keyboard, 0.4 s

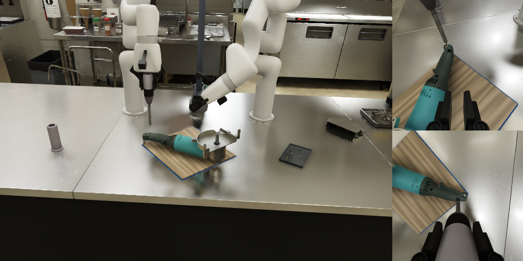R -174 400 1096, -1 98 -18, -100 0 5, 37. L 12 500 1122, -78 63 -2, 11 17 98, 15. Camera 674, 1 48 88, 100 -3 0

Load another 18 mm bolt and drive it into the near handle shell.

R> d1 f6 x37 L> d83 r4 s21 k4 e2 l12
